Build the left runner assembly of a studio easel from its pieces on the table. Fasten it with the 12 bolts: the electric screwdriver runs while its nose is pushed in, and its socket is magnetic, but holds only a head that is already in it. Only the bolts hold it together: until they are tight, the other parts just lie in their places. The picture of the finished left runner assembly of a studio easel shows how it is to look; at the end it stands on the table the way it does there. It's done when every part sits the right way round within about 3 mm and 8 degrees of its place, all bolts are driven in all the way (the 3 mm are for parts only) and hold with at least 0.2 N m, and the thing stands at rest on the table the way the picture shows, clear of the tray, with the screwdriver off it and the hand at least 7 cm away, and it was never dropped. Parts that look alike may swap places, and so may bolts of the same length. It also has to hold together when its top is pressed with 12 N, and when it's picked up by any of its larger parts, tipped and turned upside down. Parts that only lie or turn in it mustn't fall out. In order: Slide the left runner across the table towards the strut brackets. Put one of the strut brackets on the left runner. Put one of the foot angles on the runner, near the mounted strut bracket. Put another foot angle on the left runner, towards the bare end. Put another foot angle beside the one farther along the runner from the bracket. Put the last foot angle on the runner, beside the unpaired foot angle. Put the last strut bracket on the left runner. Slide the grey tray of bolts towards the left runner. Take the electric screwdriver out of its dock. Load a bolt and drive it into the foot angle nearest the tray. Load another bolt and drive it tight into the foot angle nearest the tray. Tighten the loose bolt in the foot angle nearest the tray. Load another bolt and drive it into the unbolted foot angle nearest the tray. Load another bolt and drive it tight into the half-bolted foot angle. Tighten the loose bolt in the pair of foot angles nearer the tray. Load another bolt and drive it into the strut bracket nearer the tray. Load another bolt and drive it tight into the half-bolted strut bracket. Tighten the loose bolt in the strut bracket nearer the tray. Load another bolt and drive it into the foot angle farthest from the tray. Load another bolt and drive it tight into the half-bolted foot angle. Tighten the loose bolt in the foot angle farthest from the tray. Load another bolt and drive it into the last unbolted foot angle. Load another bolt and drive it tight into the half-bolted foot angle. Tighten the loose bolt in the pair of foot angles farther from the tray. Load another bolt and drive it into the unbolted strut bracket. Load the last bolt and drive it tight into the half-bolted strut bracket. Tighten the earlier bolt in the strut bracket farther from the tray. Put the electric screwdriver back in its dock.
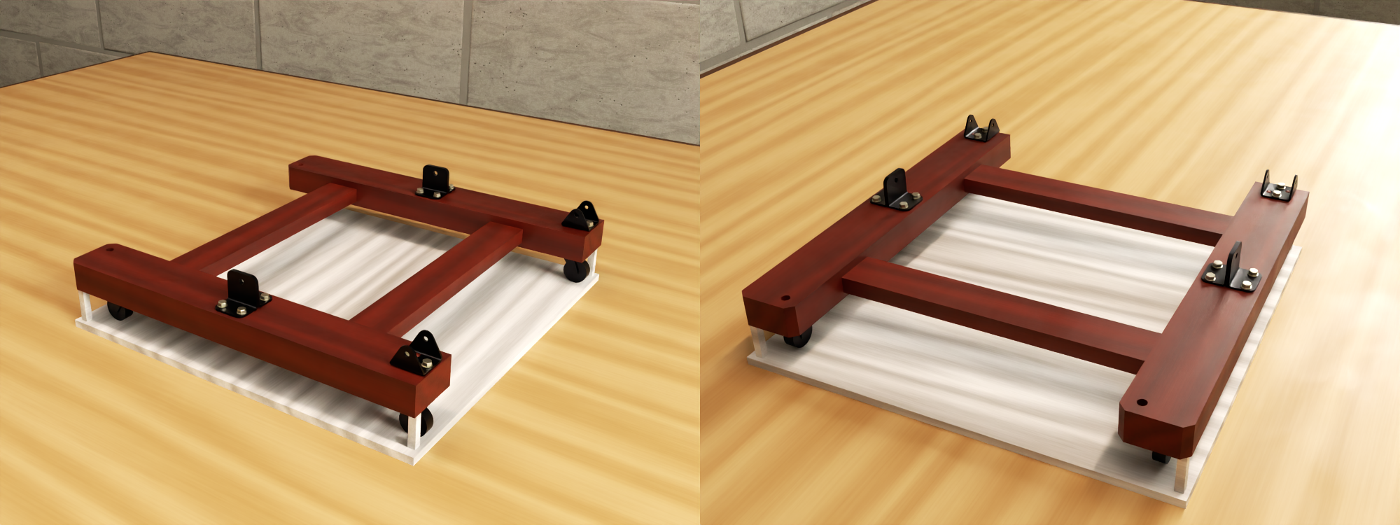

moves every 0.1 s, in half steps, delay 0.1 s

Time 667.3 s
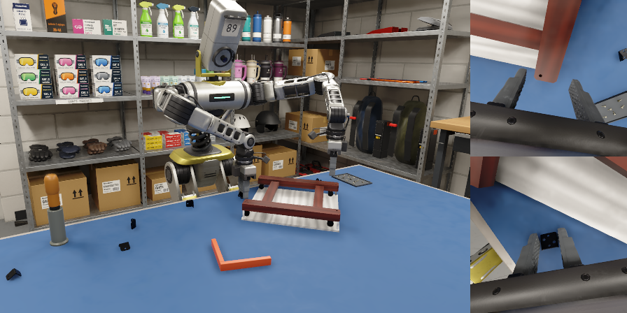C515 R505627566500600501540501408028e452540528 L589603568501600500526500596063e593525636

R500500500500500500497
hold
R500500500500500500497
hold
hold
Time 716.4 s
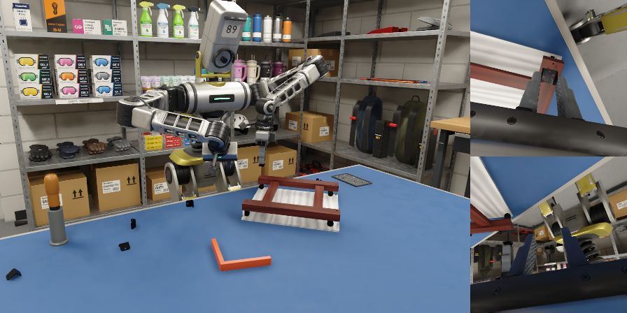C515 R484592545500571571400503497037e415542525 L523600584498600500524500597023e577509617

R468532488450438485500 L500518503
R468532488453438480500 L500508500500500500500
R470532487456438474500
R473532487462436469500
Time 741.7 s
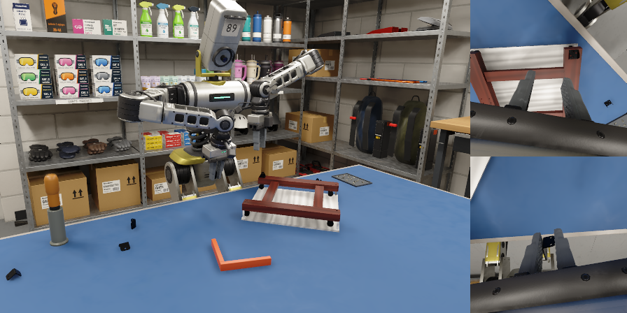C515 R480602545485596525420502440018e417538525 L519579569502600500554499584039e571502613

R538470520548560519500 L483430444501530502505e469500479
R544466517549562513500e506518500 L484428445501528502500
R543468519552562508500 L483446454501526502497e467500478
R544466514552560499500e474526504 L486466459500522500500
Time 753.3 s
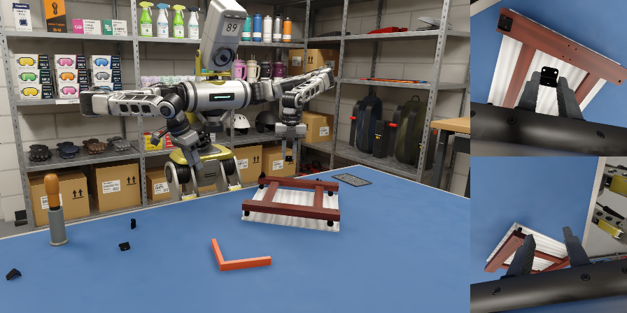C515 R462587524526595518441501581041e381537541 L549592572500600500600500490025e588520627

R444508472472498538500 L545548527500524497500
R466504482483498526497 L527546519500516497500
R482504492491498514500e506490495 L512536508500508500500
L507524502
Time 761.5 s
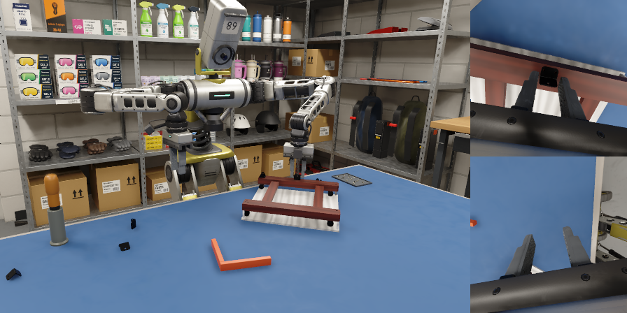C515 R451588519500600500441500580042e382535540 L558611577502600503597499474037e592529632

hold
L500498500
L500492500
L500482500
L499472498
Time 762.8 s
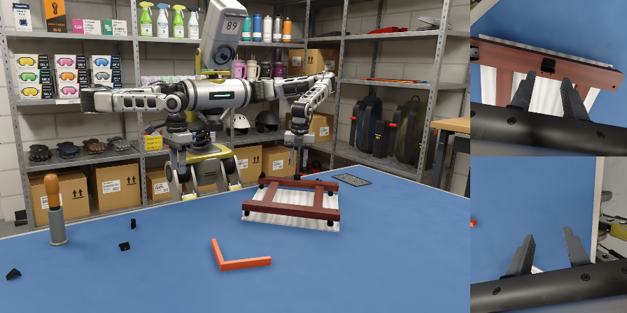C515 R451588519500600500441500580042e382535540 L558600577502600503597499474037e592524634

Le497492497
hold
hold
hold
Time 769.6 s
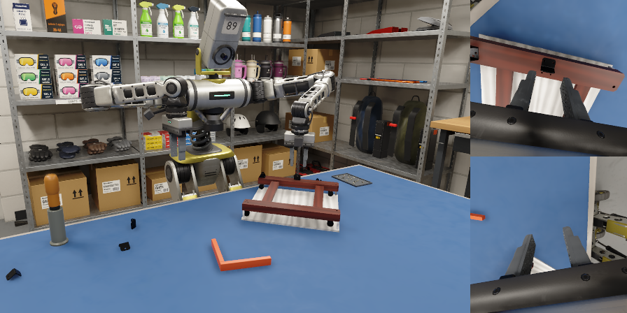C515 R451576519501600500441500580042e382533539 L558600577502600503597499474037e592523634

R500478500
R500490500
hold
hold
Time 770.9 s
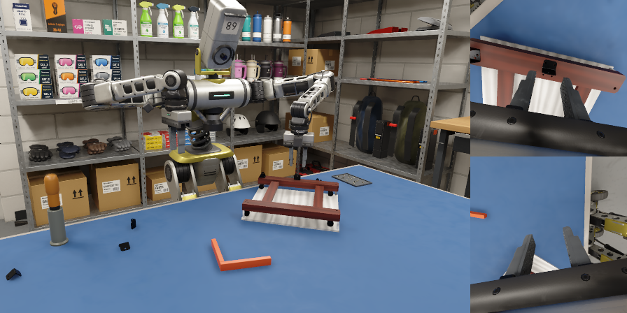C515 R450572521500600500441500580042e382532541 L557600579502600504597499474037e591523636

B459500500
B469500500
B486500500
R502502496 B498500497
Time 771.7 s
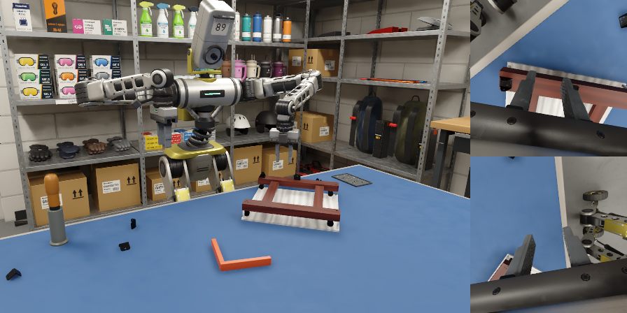C515 R436572536500600500444500583042e369532559 L545600590503600503595498470037e581523646

R477500507500506500500 L486500483500506500500 B500500465
R477500507500506500500 L487500485500506500500 B500500459
R477500507500504500500 L486500483 B500500453
R477500507500504500500 L485500486500504500500 B500500447
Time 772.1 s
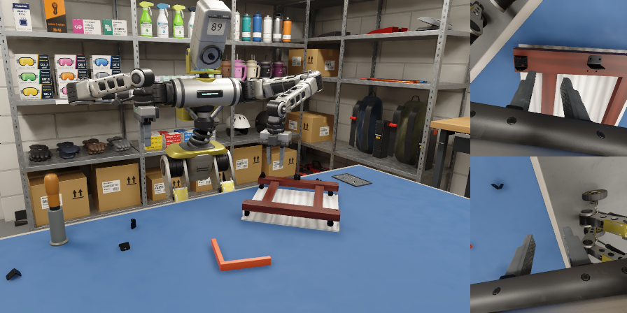C515 R419572541500600500457500590042e356533573 L534600578503600503590499456037e577523629

R480500507500506500500 L485500486500506500500 B500500442
R482500507500506500500 L487500488500506500500 B500500438
R484500509500504500500 L486500491 B500500434
R485500510500504500500 L488500492498504501500 B500500430
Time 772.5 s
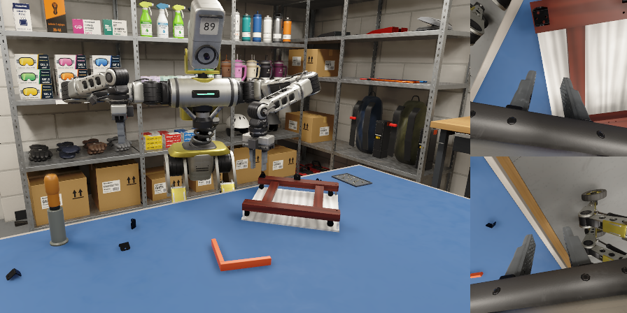C515 R395572552501600500477500597042e340533597 L516600563504600503578499438037e568524605

R487500509 L488500495 B500500426
R489500509500502500500 L488500495500504500500 B500500424
R491500508500504500500 L489500496 B500500421
R492500507 L492500497500502500500 B500500419
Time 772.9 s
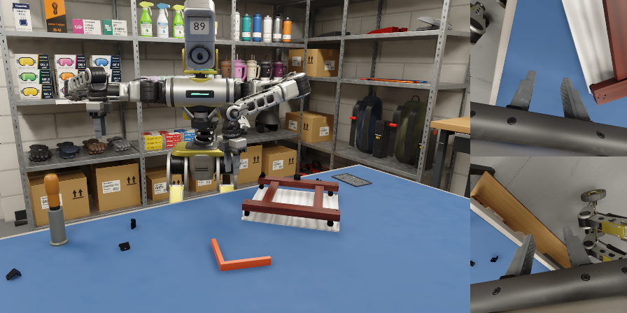C515 R371572572500600499502501600042e329534629 L491600552504600502560499420037e551524580

R495500507 L493500498 B500500418
R497500505 L494500500500502500500 B500500418
R498500504500502500500 B500500418
B500500418
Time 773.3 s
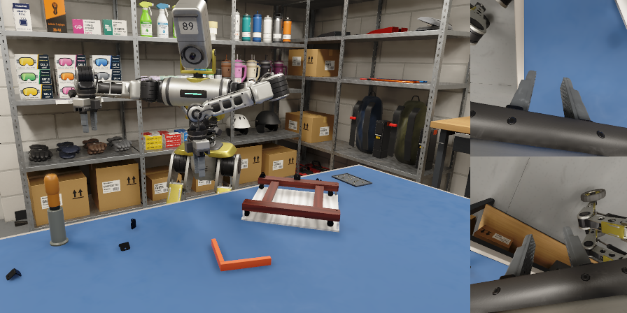C515 R352572598500600499528501596042e327534664 L462600547504600501537499407037e528524559

R500500500 L500500500 B500500419
R500500497 B500500420
R502500496 L503500500 B500500422
R502500493500498500500 L507500499498498501500 B500500425
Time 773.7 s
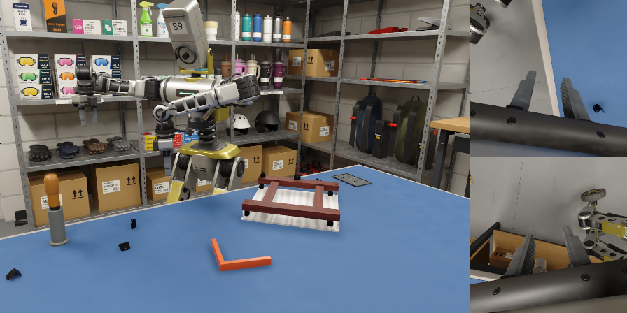C515 R341572626500600499552501585042e333534697 L435600549504600500512499401037e501524544

R501500492500496500500 L509500498 B500500429
R502500490 L510500496500498500500 B500500432
R502500487502498499500 L510500496500496500500 B500500436
R501500486502496499500 L512500495500496500500 B500500440
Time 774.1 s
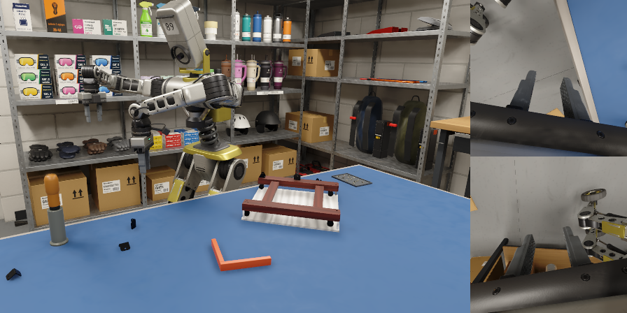C515 R337572652500600499569501573042e345534722 L413600557504600498491499400037e477524537

R500500484501496502500 L512500492500496500500 B500500445
R498500483501496502500 L513500491500496500500 B500500451
R500500482500496500500 L515500492500496500500 B500500456
R499500480500496500500 L516500491500496500500 B500500462
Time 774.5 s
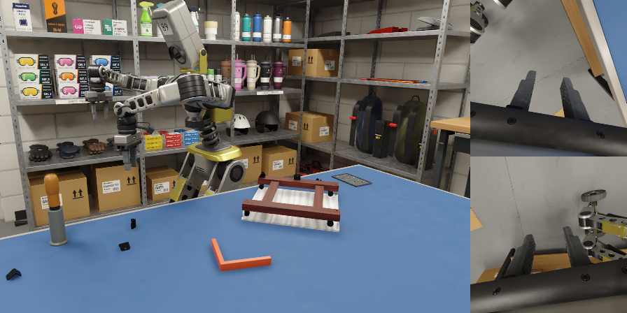C515 R338572669500600500578500562042e355534737 L399600564503600498477499403037e459524535

R497500479500494500500 L516500488500494500500e517492496 B500500468
R496500477500494500500 L516500488500494500500 B500500475
R497500476500494500500 L518500487500494500500 B500500481
R497500476500494500500 L518500487500494500500 B500500488
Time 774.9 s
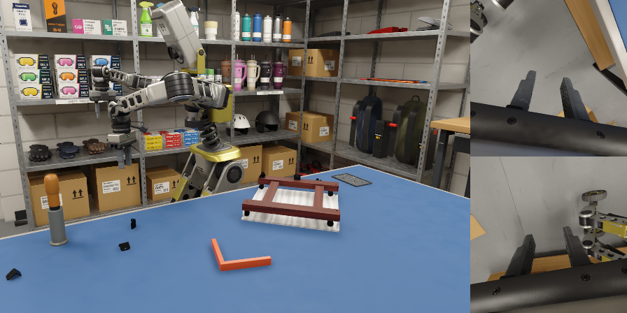C515 R339572677500600500582500557042e361533743 L394600568503600498471499404037e451523534

R497500476500494500500 L518500487500494500500
R496500477500494500500 L518500487500496500500 B505500499
R497498481 L515500490500496500500 B516500500
R497500487500498500500 L508502493 B530500500
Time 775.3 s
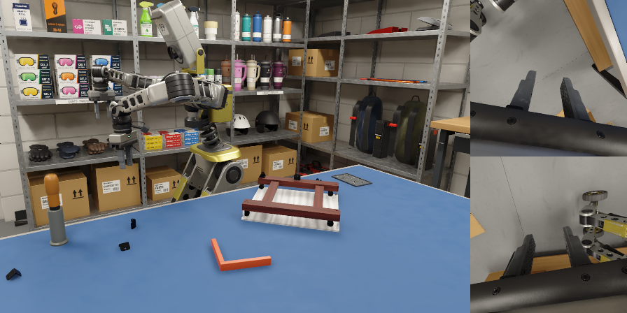C515 R338572674500600500581500559042e358532741 L395600566503600498473498404037e452524532

R496502490 L502502493 B542500501
R498502494 B552500501
B558500500
B560500500
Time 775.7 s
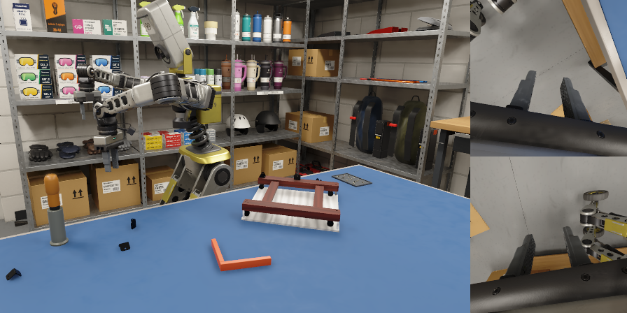C515 R323571662500600500580500560042e342532730 L382600556503600498474498403037e440524522

B560500500
L501500502 B557500501
L501500502500498500500 B550500501
R500500500 L501500502 B541500500
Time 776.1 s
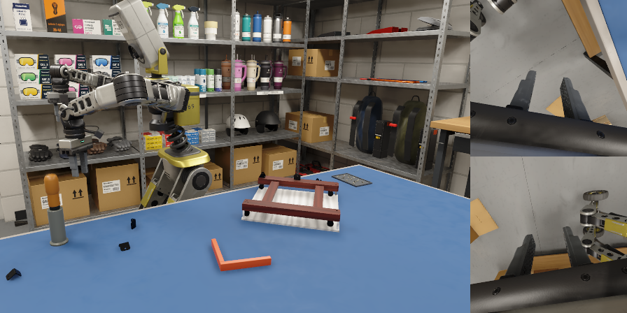C515 R300572648500600500580500560042e320532716 L359600542503600498474499403037e417524508

L501498502500500500500 B530500500
B517500500
B505500501
R503498500 L506498500 B500500505
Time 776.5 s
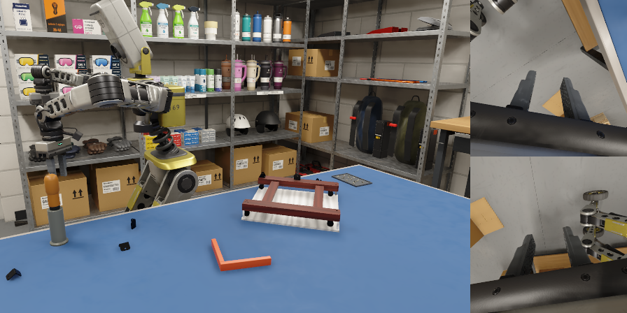C515 R288572640500600500580500560042e308532708 L347600534504600498475499403037e405524500

R501498492500498500500e498492494 L509500495500498500500 B500500512
R497500481500494500500 L512502489500496500500e516498497 B502500519
R497498476500494500500 L516500488500494500500 B504500526
R499500477500494500500 L519498491500494500500 B505500532
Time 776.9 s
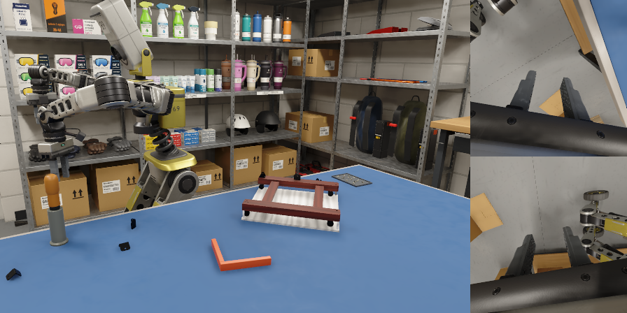C515 R288572634500600500577500564042e304531703 L352600531504600498480499402037e411524500

R499502477500494500500 L519502491500494500500 B506500538
R500500476500494500500 L518500490500494500500 B506500544
R502500475500494500500 L519500491500494500500 B506500550
R503500476 L520500493500494500500 B507500555
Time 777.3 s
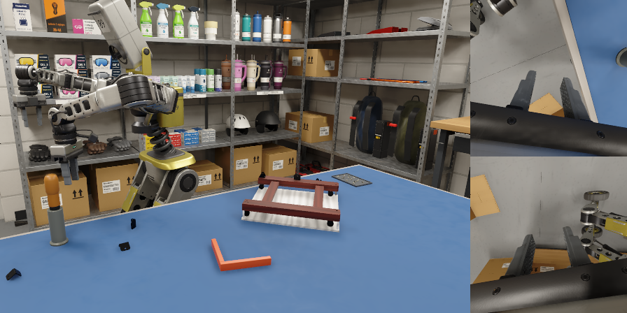C515 R286572614500600500565500576042e292529684 L366600522504600498496499400037e428524499

R503500479498496501500 L519500494500496500500 B508500560
R504500480498494501500 L517500496500496500500 B508501565
R505500482500494500500 L517500496500496500500 B508501569
R507500483 L516500497500496500500 B509501572
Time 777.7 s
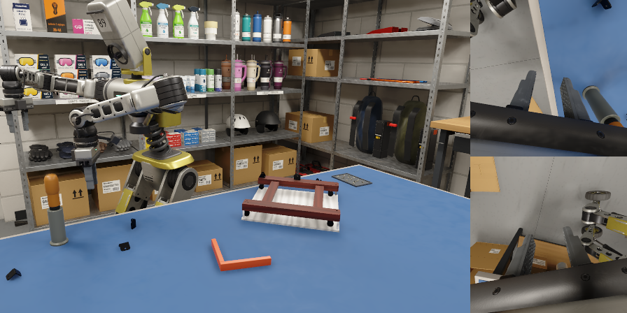C515 R288572585500600499547500588042e279529655 L387600513504600499518499402037e453525504

R505500488500498500500 L513500499500496500500 B509500575
R504500489500496500500 L510500499 B509500578
R505498490 L508500501500498500500 B510501580
R506500492 L508500501 B510501582
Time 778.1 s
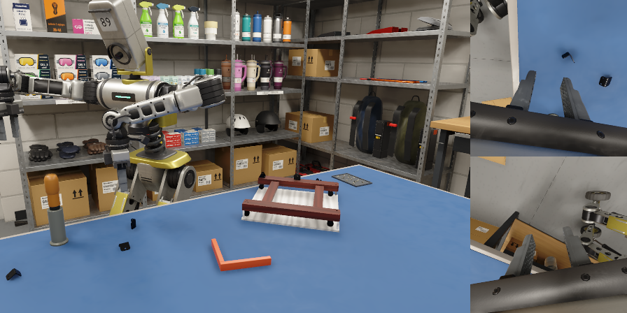C515 R299572553500600500522500597042e273529619 L413600509504600500543499410037e480525516

R505500493500498500500 L508502501500498500500 B510501582
B510501582
B510501582
B510501582
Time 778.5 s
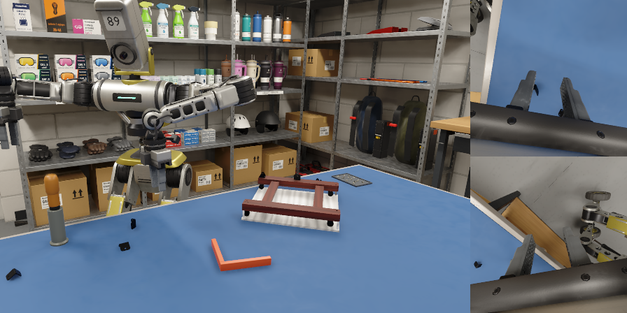C515 R319571524501600500496500600042e276528580 L440600512503600501565499424037e503525536

B510500580
R497500503 L497498500 B510500578
R493500504498502501500 L493498498 B510501575
R493500504 L493500495500502500500 B509501572
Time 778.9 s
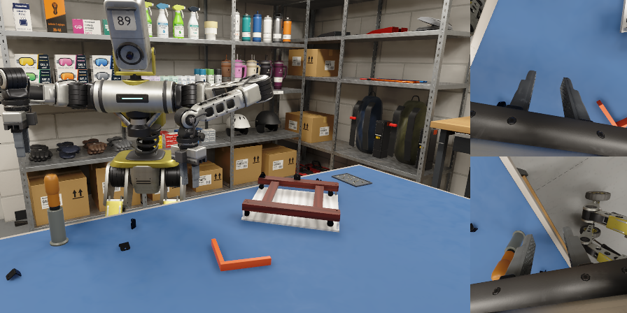C515 R343572502500600500471500596042e287528546 L463600520503600502582499443037e518525559

R493500504500502500500 L495502494500504500500 B508500569
R488500505499504498500 L493500492 B508500565
R487500506499504498500 L491498489500502500500 B507501560
R486500505500504500500 L491500489500504500500 B507501554
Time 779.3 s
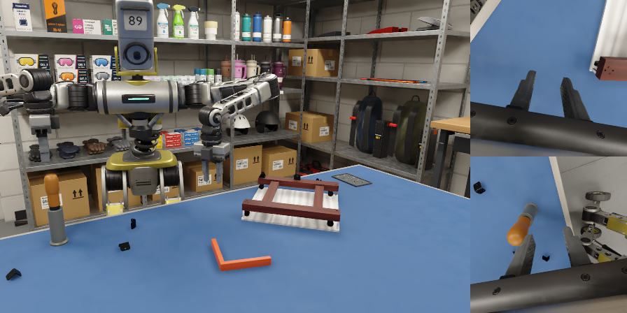C515 R365572489500600500453501588042e302529521 L480600530503600503592499460037e525525580

R484500506500504500500 L491500489500504500500 B506500549
R480500504500504500500 L488500486502504499500 B505500544
R479500503500504500500 L487500485502506499500 B505500538
R480500504500506500500 L490500485500506500500 B504500532
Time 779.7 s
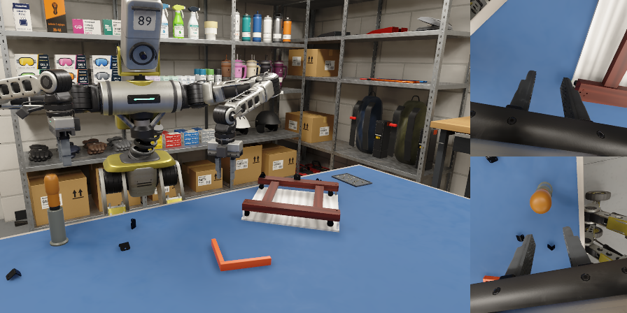C515 R381572483500600500443501582042e314529507 L489600538502600503596499472037e528525593

R479500503500506500500 L488500484498506501500 B503500525
R477500504500506500500 L487500482500506500500 B502500518
R474500504500506500500 L487500482500506500500e492492475 B502500512
R474500504500506500500 L487500482500506500500
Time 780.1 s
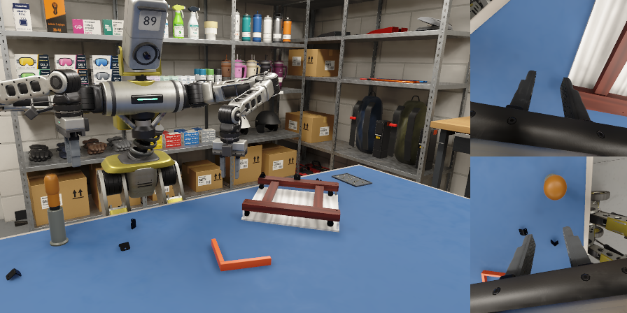C515 R386572481500600500440501580042e318530501 L492600540502600503597499475037e527525597

R476500503500506500500 L487498482
R481500503 L490500485500504500500
R489500502500502500500 L495500491
L499500496500502500500
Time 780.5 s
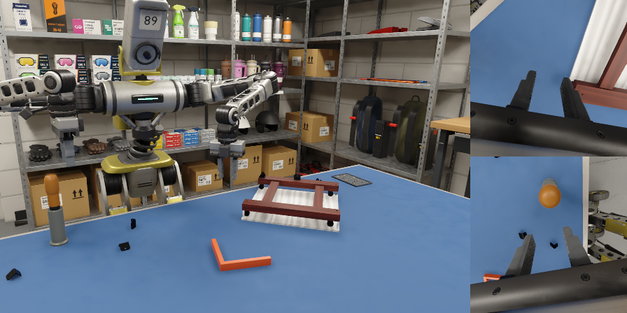C515 R382572481500600500442501581042e315531503 L490600537502600503596499472037e526524593

R497500500
hold
R500500500
hold
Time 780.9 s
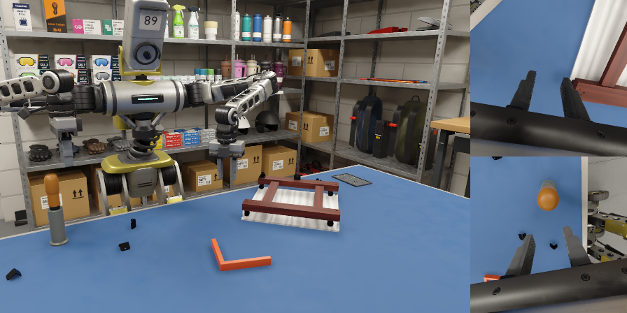C515 R382572481500600499442501582042e314531504 L490600537502600503596499471037e526524593

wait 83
R501502502
R507508505500498500500
R515518508500494500500
R527532516500488500500
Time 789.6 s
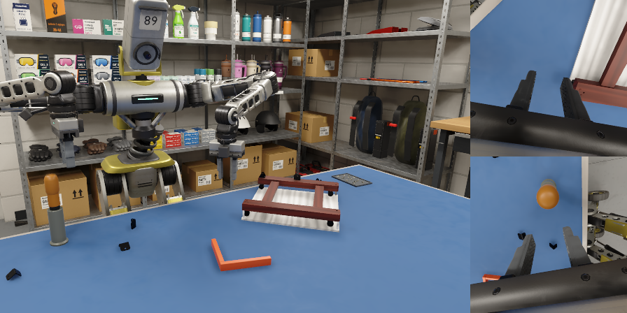C515 R383573482500600499442501581042e315531503 L490600537502600503596499471037e526524593

R538546522500482500503
R545556527500480500500
R550562533500478500497
R551566535500476500500
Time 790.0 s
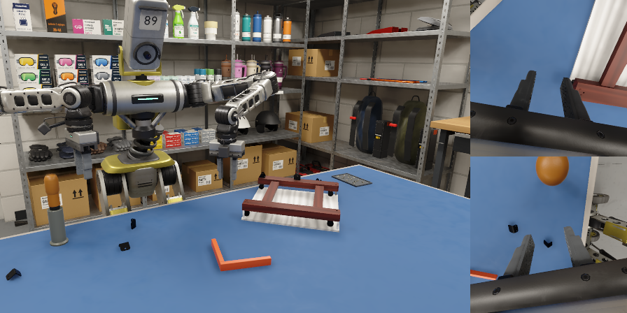C515 R392584487500600500431500572044e319533500 L490600537502600503596499471037e526524593

R551568535500476500497
R551564535502476499500
R554562535502476499500e556518475
R556564534500476500500
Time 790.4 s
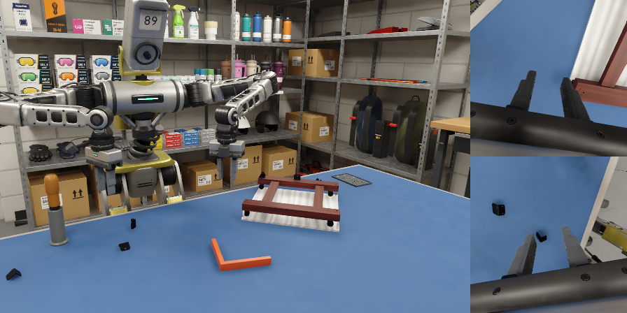C515 R403598495500600500419500558039e330538494 L490600537502600503596499471037e526524593

R556564531500478500500
R548560527499480498500
R538550522499482498503
R527532516502488499500
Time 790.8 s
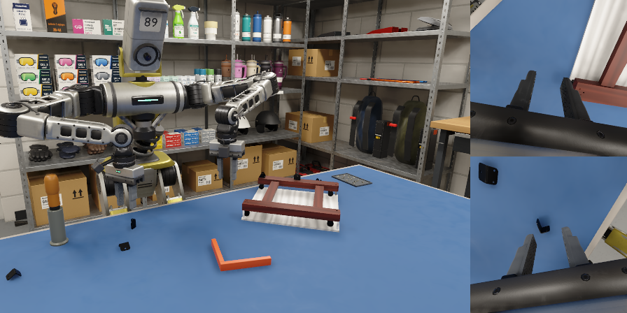C515 R415612501500600500410500544039e344543489 L490600537502600503596499471037e526524593

R519520510502494499497
hold
R501502502
hold
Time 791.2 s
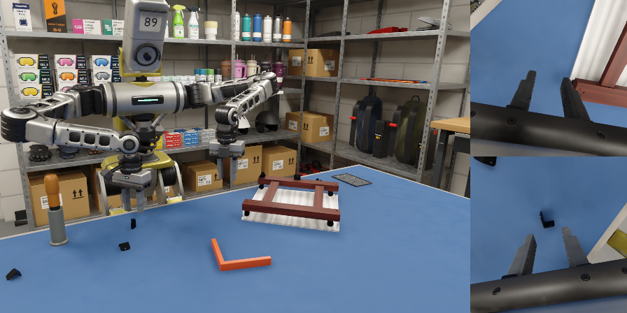C515 R418616503500600501408500540039e349546489 L490600537502600503596499471037e526524593

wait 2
R500500500500498500503
hold
R500500500500500500497
hold
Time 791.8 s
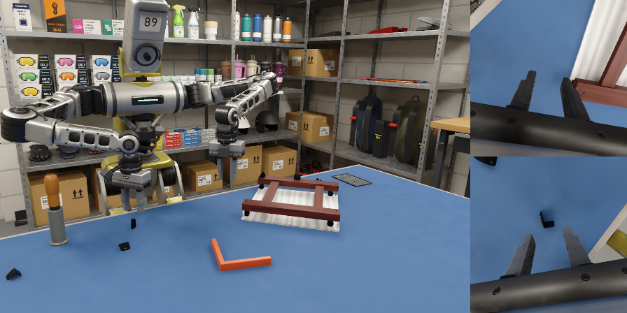C515 R418616503501600500408500539042e349546489 L490600537502600503596499471037e526524593

hold
hold
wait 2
R500500500500500500503
hold
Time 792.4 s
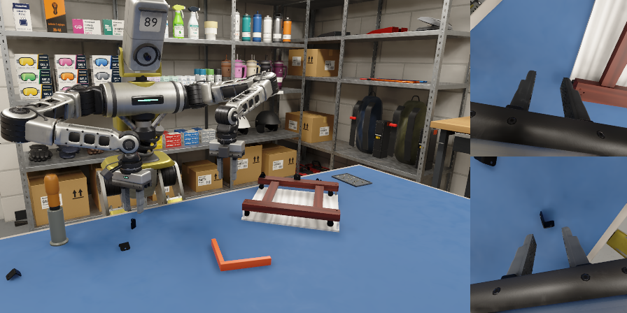C515 R418616503501600500408500539040e349546489 L490600537502600503596499471037e526524593

R500500500500500500497
hold
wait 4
R500500500500500500503
hold
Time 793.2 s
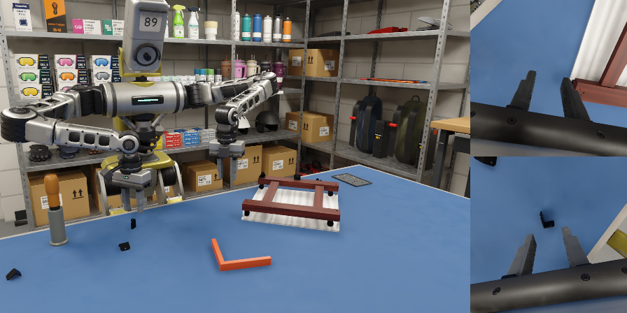C515 R418616503501600500408500539039e349546489 L490600537502600503596499471037e526524593

R500500500500500500497
hold
R500500500500500500497
hold
